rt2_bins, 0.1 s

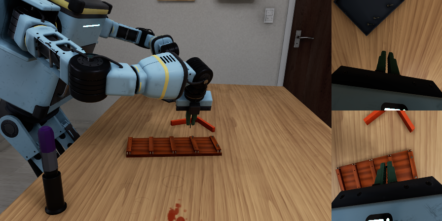R 559 -176 88, -7 44 -89, 99 17 0, 6. L 481 263 70, 21 9 -97, 97 -17 19, 7. Base. Camera 581 -1079 431, -11 94 -32, 99 12 1

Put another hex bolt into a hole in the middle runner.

0 133 116 127 125 127 128 255 129 146 127 149 130 122 235 128 128 128
